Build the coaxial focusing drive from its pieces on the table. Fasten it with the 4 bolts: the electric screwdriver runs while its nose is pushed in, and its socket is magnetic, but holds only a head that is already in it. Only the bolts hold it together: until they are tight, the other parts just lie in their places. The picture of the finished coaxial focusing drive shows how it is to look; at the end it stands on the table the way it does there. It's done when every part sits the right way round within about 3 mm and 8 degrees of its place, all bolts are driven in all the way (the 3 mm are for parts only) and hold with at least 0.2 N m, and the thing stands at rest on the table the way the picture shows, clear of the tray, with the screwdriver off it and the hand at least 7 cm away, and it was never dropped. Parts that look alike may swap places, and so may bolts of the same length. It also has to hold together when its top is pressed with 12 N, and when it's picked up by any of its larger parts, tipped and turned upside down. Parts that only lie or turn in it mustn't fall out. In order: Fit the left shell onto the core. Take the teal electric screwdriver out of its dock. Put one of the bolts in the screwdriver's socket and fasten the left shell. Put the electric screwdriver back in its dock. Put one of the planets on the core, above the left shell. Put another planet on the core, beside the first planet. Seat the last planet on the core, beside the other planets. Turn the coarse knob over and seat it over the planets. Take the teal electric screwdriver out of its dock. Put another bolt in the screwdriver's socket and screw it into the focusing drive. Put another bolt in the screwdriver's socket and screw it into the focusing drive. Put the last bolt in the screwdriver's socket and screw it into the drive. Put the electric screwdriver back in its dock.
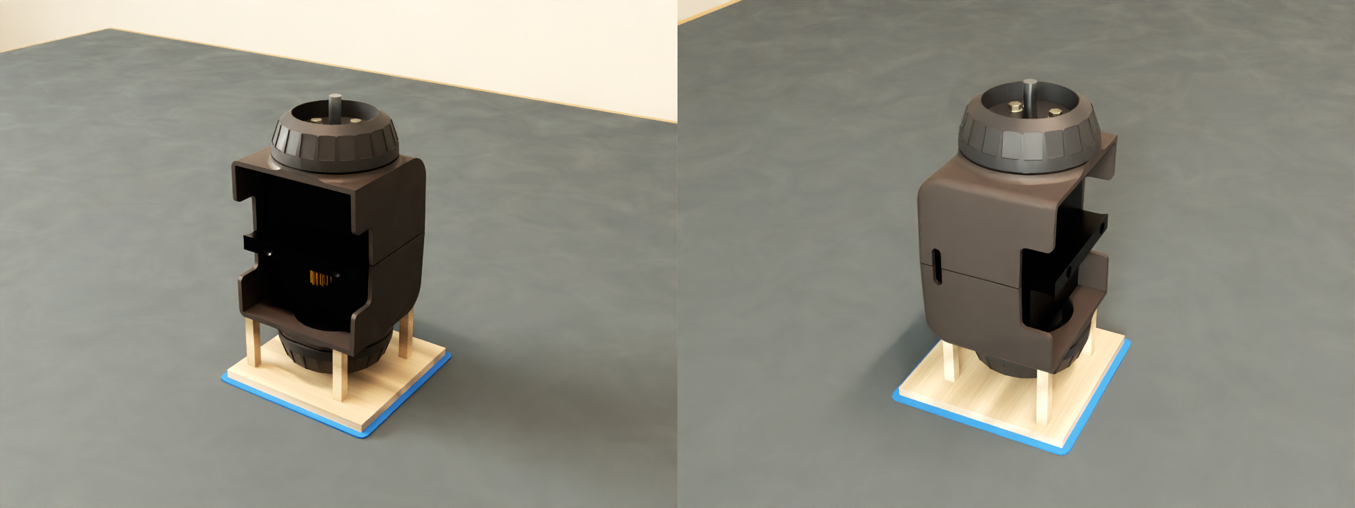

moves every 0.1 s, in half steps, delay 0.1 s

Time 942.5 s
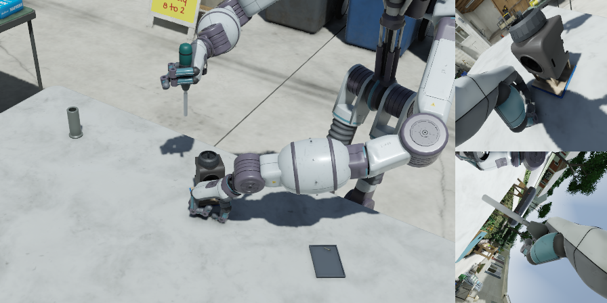C536 R462682582409501458542497409000t548575629i530548584m507548583e517699739 L501777544500600500593500464005t524461633i527426635m509446593e633693532

Lt500499499i500501499m500500499
Lt500498498i500502498m500500496
Lt500498499
Lt501497500i501504499m500500496
Lm500500496
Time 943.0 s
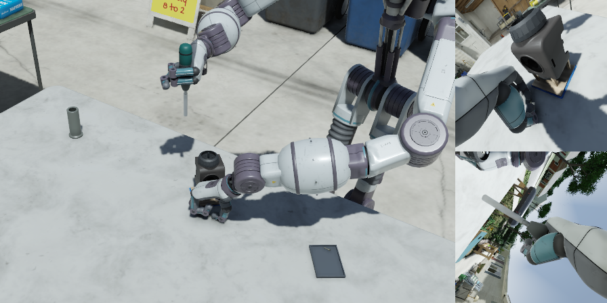C536 R462682582409501458542497409000t548575629i530548584m508548583e517699739 L501777544500600500593500464004t524461633i527427635m509446590e633693532

Lm500500496
Lt500497499m500500496
hold
hold
hold
